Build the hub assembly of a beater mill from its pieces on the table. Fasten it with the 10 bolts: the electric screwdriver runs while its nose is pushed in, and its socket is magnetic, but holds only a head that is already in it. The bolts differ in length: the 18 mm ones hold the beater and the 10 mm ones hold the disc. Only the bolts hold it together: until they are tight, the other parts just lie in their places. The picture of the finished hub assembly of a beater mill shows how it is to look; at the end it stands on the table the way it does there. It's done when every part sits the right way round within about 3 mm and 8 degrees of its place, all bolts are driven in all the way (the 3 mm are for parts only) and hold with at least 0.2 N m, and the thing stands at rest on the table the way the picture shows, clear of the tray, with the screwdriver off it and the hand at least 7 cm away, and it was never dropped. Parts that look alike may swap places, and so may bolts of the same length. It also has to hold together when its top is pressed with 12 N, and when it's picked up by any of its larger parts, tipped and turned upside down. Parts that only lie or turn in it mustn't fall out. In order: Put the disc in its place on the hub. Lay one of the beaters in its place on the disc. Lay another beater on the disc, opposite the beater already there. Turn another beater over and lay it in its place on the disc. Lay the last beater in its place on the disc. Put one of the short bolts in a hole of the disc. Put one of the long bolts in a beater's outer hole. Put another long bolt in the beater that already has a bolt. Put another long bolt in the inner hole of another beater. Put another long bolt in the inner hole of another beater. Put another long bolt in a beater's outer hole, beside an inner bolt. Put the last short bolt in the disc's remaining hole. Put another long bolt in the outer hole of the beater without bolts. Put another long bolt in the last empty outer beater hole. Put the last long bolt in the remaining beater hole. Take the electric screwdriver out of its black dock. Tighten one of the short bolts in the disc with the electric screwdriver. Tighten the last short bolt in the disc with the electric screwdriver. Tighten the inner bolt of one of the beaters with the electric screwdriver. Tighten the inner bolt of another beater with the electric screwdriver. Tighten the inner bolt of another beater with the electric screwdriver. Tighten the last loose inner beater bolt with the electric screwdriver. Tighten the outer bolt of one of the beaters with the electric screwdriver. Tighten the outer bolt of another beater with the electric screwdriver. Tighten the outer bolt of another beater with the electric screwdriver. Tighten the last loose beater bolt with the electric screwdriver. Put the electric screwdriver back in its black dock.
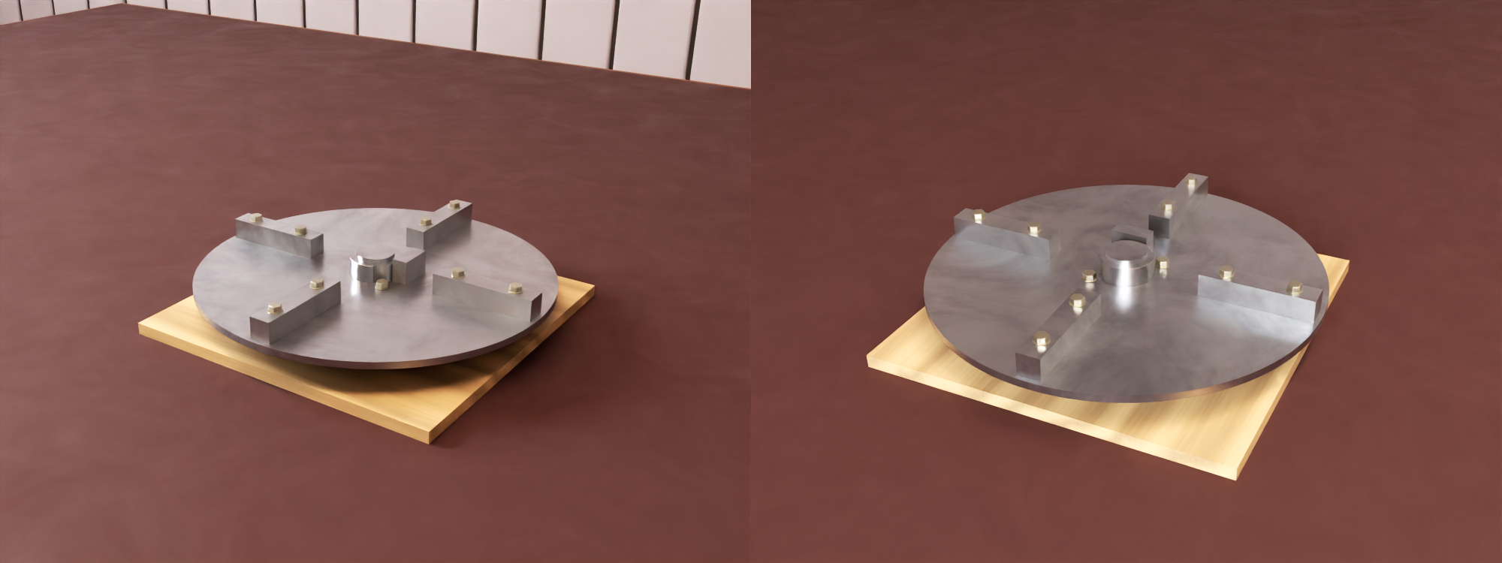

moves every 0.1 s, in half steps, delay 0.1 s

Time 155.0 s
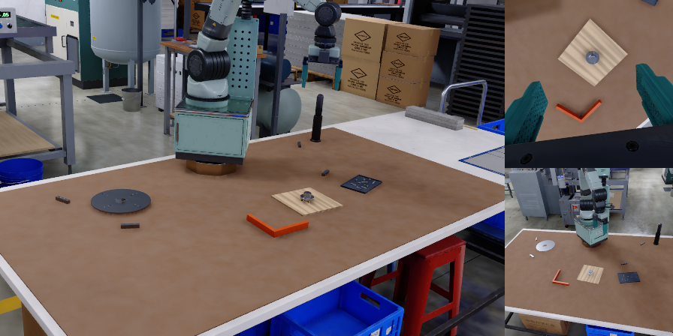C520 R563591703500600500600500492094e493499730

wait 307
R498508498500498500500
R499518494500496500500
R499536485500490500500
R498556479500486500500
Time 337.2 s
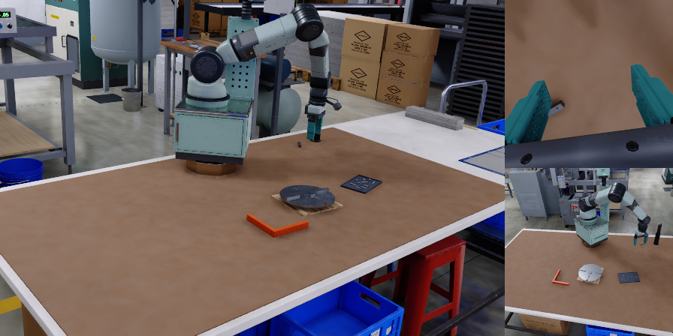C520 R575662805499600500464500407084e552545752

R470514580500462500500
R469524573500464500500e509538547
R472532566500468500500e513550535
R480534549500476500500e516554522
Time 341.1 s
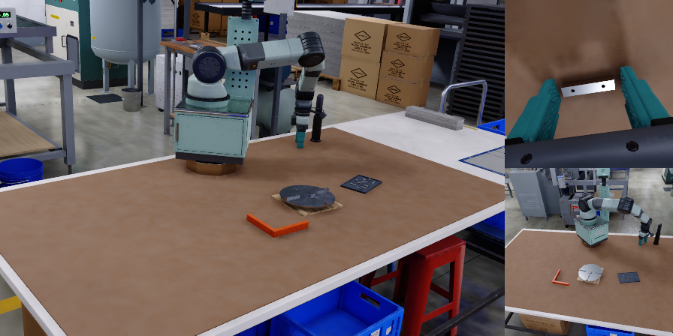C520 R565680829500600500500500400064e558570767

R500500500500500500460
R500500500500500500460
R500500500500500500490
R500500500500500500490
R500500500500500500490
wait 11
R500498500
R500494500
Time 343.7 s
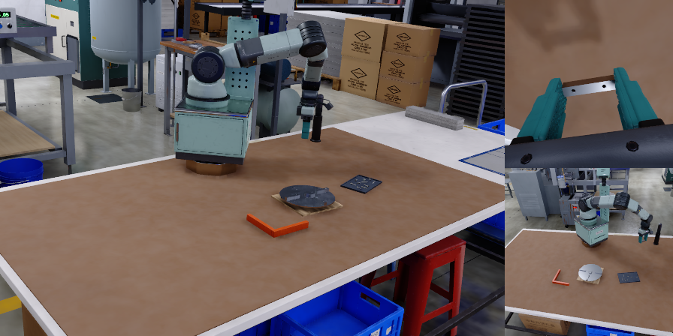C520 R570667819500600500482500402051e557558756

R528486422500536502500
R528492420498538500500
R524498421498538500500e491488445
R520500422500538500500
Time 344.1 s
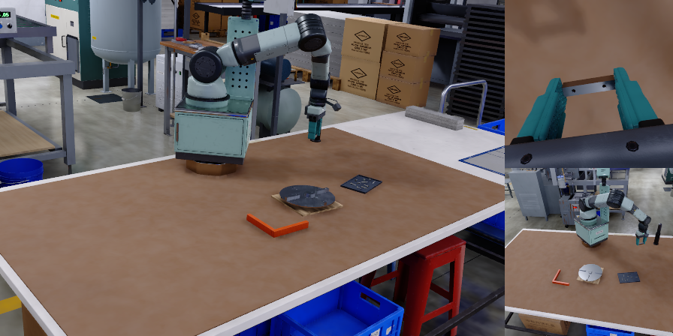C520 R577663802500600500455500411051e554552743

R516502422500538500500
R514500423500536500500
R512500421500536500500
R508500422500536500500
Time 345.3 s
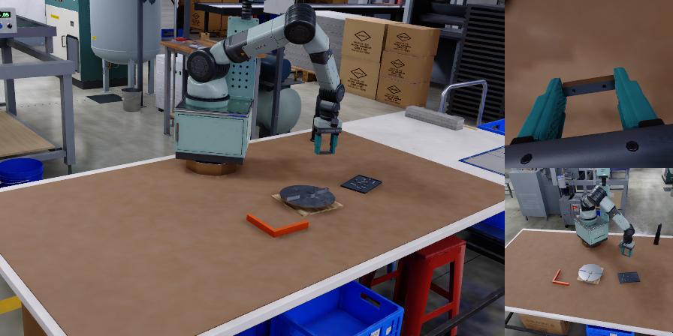C520 R581663752500600500403500474051e542542714

R484500429500538500500
R482500427500538500500
R477500430500536500500
R473498429500538500500
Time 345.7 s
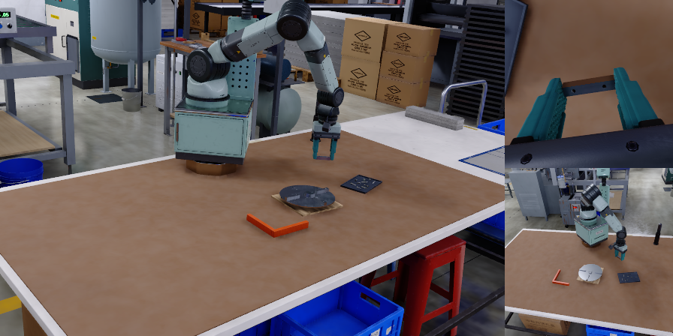C520 R577663736500600500400500502051e537539708

R473498433500538500500
R471500433500536500500
R468500434500536500500
R466500438500538500500e469490471
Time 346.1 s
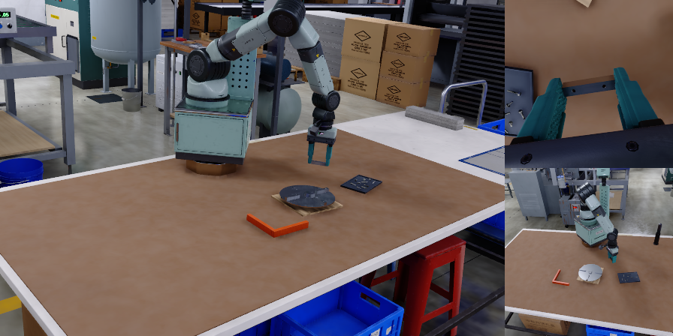C520 R571663721500600500405500530051e530536702

R461500439500538502500
R461502441500538502500
R462504443500536500500
R461508443500536500500
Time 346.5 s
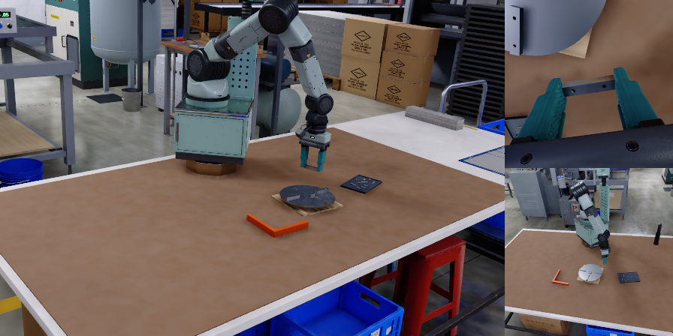C520 R563663708500600500417500556051e524534696

R458512447500536500500
R459518451500534500500
R462524458500530500500
R471528470500522500500
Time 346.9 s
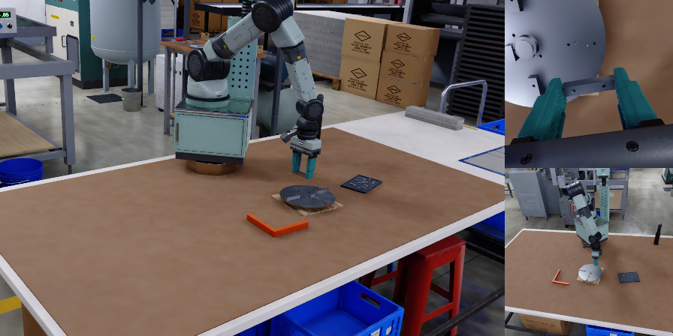C520 R555666696500600500435500576051e519534692

R482528480498514500500
R492522490498508500500
R498514498
hold
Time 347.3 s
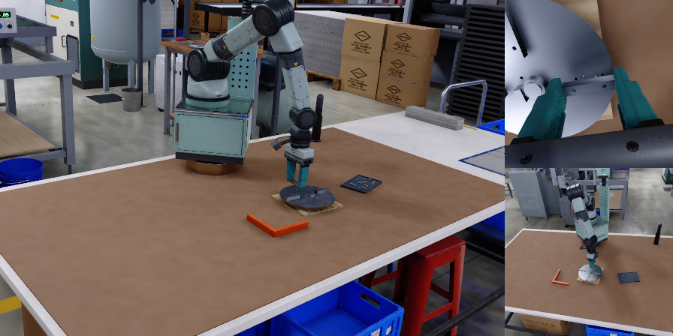C520 R550671692500600500444500583051e521536691

hold
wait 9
R500502500
R500504500
R500506500502498500500
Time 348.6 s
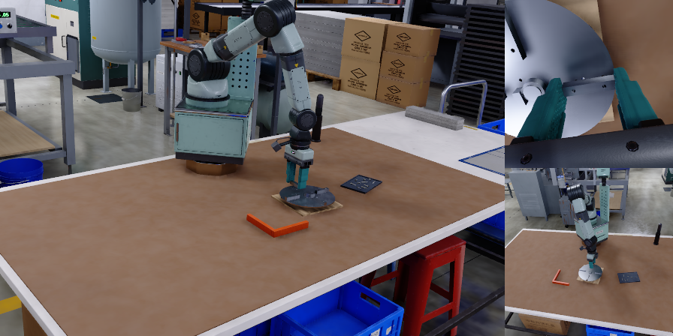C520 R550672691500600500444500583051e521537691

R500506500
R500506502
R500504502
R500504500
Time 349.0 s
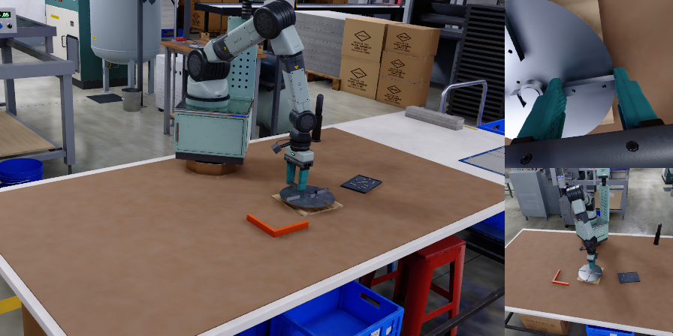C520 R550673692500600501444500583051e521538690

hold
hold
hold
R500502500
hold
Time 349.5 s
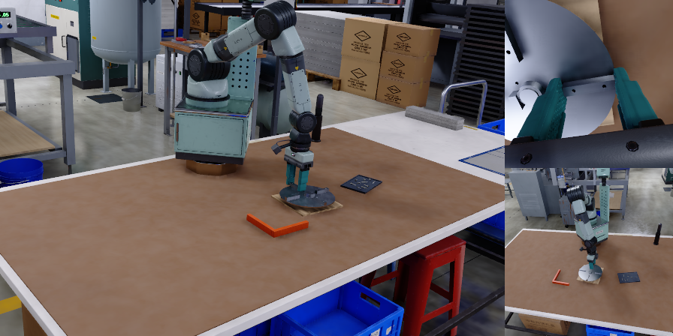C520 R550674692500600501444500583051e522539690

R500502500
R500502500
hold
R500504500
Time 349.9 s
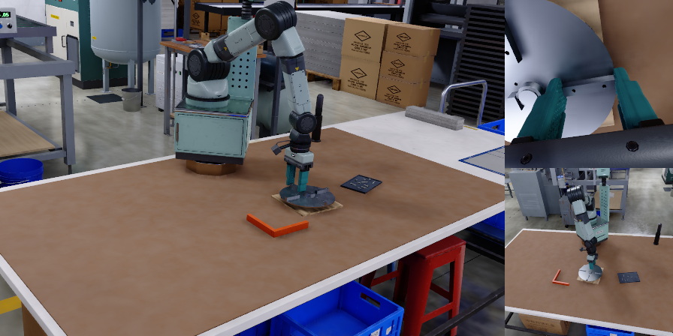C520 R550674692500600501444500583051e522539690

hold
R500498500
hold
hold
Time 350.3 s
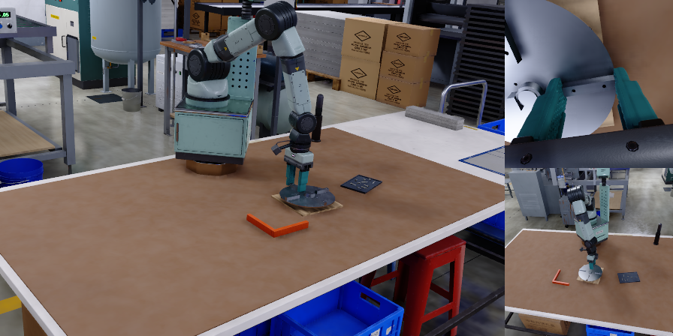C520 R550674692500600501444500583051e522539690

hold
hold
R500500500
hold
hold
R500500500500500500514
R500500500500500500507
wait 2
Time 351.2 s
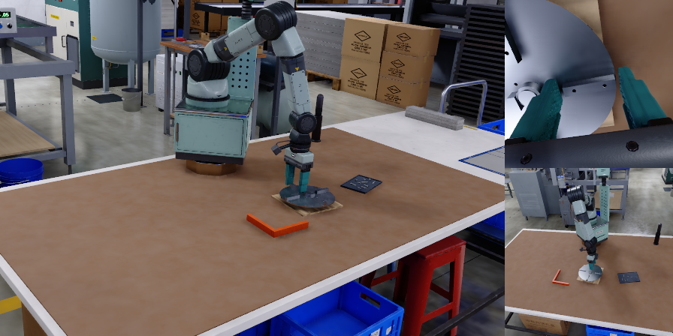C520 R550674692500600501444500583061e522539690

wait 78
R500498500
R500492500
R502482500500498500500
R506470501
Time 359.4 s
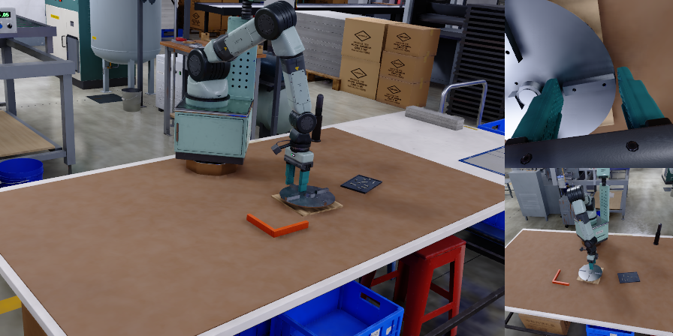C520 R550674692500600501444500583058e522538690

R520458504500496500500
R537454509500492500500
R556460515500488500509
R575470521500484500500
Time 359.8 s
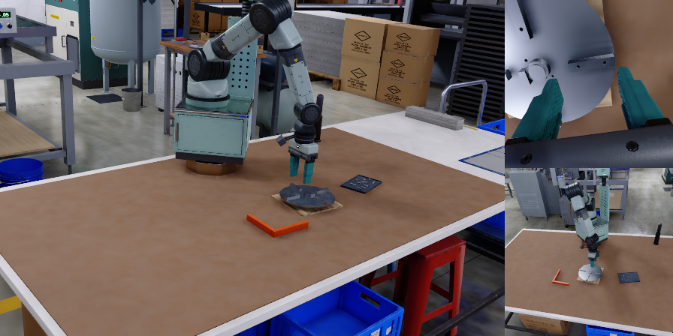C520 R555666693500600500441500581058e518534690

R588482528500480500521
R593492535500480500500
R594498539500480500513
R593500543500480500500
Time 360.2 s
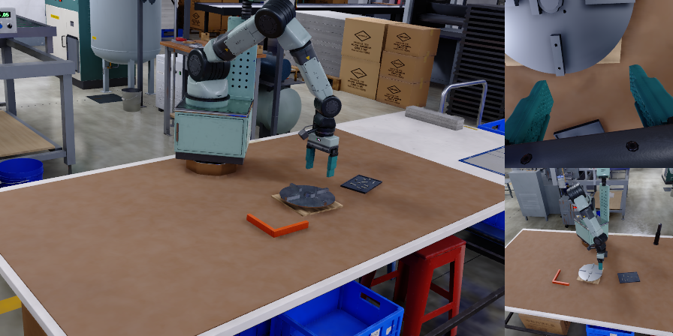C520 R572661698500600500431500572081e523538692

R590500547500480500500
R589500553500480500500
R581506555500482500500
R576516556500482498500
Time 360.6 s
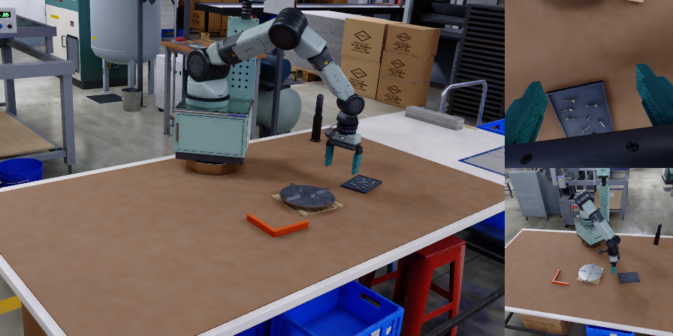C520 R592661708499600500421499561094e534546697

R567526550500484498500
R549534539498488498500
R533534529498492500500
R517524516
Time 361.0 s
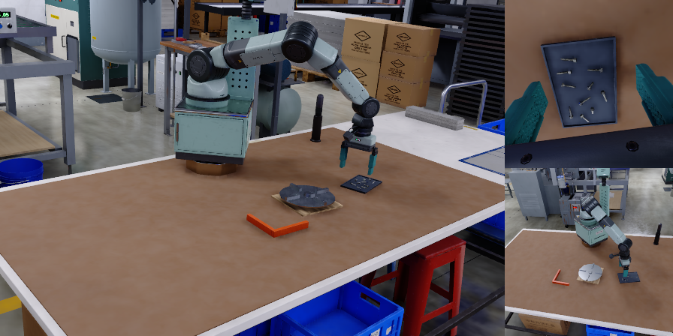C520 R606666719499600500414499551094e544557704

R509514508
R502506500500500498500
hold
R500500500
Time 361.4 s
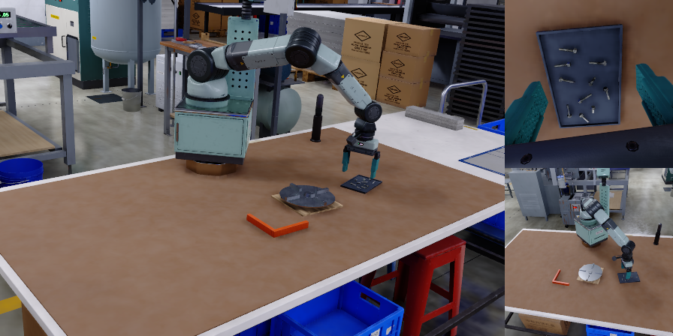C520 R608670722500600500413500550094e546560706

hold
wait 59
R500494500
R500488500500500500493
R503478505502500500500
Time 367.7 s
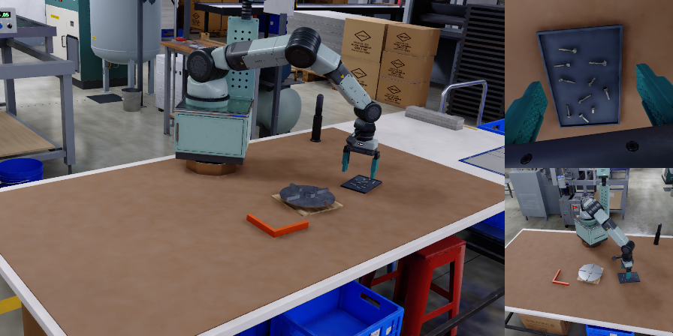C520 R608669722500600500413500550094e546560706

R510470510504504499460
R520474522507508495460
R525486536512510492460
R533512548516514489460
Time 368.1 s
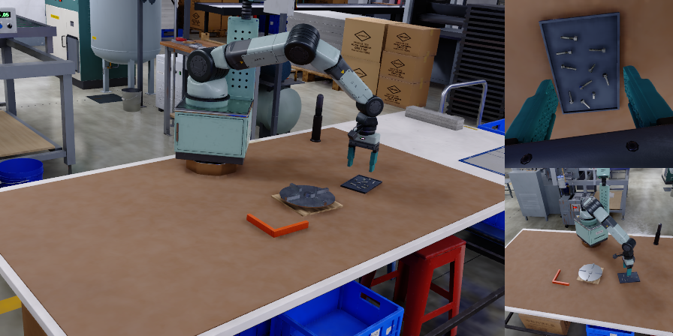C520 R610664724501600503415500552063e545557706

R537534550517516487462
R530546545514514491500
R523548535512510492500
R514536521506506493500
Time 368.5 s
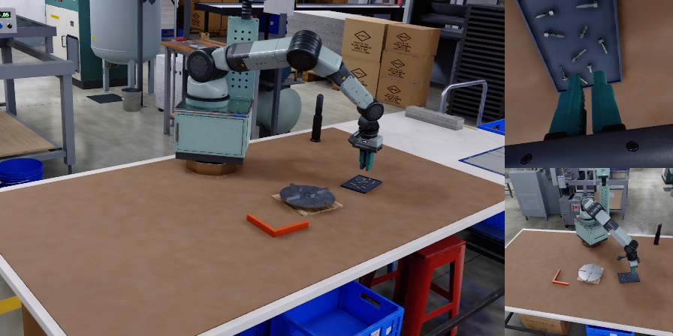C520 R617670734510599514421499561010e548564707

R506522509503504496500
R502508502
R502502500
hold
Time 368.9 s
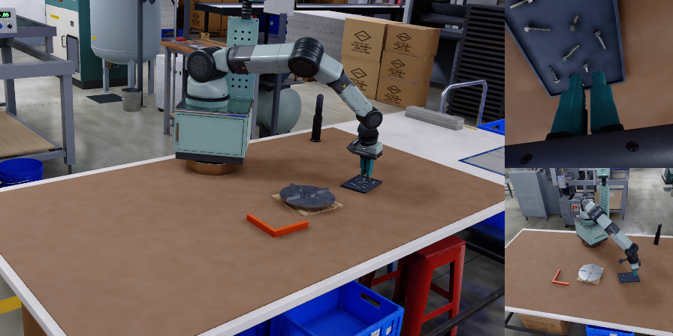C520 R619675737513598516423499563011e550568708

hold
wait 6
R500502500507500493500
R498502500517500485500
R498504498522500480500
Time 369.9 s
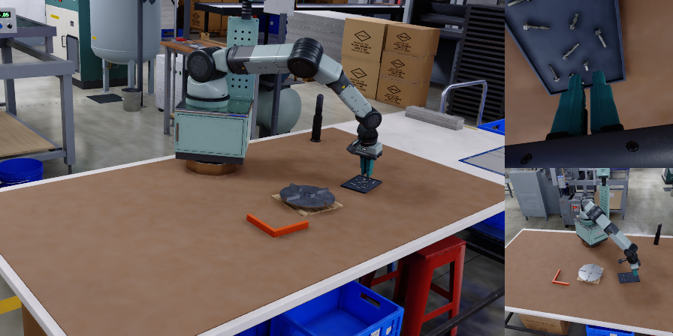C520 R619675737516597520423500563011e549568707

R500502500525500478500
R498502498527502479500
R498502498527502479500
R498502498525500478500
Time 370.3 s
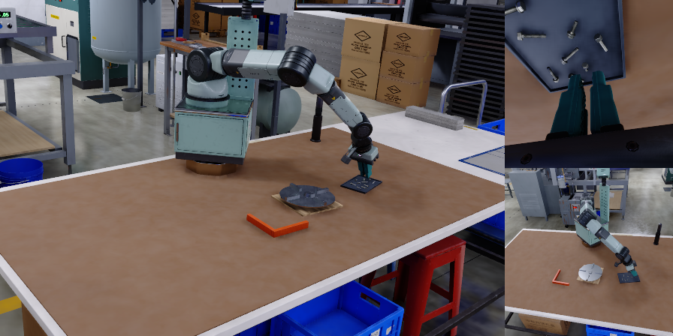C520 R619676737531588537423500564011e542573694

R498504498522500480500
R498504498520500482500
R500504500515500487500
R500506498510502492500
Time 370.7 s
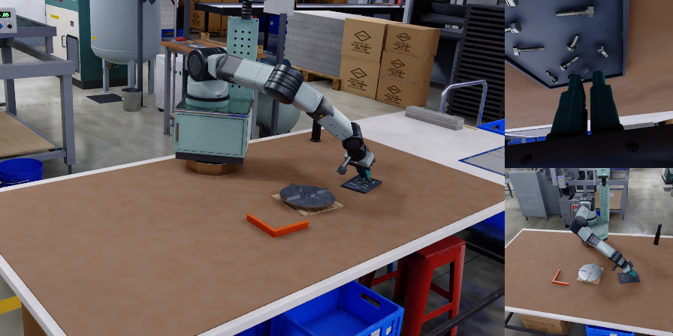C520 R619677736542576550423501564011e532585682

R500506500
R500506500
R500504502
R500504500
